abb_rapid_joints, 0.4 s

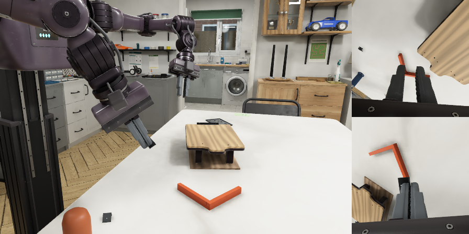R joints 91 46 -105 102 -47 4 0, 526 -79 206, 19 45 -87, -51 -71 -48, 1. L joints 93 95 -97 121 -63 16 89, 397 308 250, 19 -46 -87, 53 79 -30, 15. Torso joints 783. Base. Camera 859 -492 395, -51 83 -25, 85 52 1
T_ROB_R: MoveAbsJ [91.4,45.8,-104.9,102.1,-46.9,3.9,0.5], vmax, fine, tool0;
T_ROB_R: g_MoveTo 1.1;
T_ROB_L: MoveAbsJ [92.5,94.9,-96.9,121.2,-63.4,16.4,89.1], vmax, fine, tool0;
T_ROB_L: g_MoveTo 14.7;
Set_torso [782.7];
Set_base [0.0,0.0,0.0];

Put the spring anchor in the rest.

T_ROB_R: MoveAbsJ [93.1,49.6,-103.9,108.7,-42.1,3.3,-11.5], vmax, fine, tool0;
T_ROB_R: g_MoveTo 0.0;
T_ROB_L: MoveAbsJ [92.1,90.1,-94.2,128.6,-55.6,15.6,108.9], vmax, fine, tool0;
